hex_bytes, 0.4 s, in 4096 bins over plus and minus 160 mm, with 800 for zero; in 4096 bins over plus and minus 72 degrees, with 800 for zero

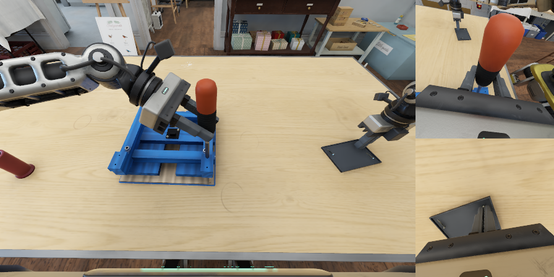R 516 439 317, 0 100 0, 99 0 11, 2. L 3 245 221, 85 48 -23, -26 -1 -97, 36. Base. Head 0 52. Camera 454, 0 79 61, 100 0 0

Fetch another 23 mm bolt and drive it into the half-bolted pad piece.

8017F67F3800800800FF8800800800800800800C2F800800800800800
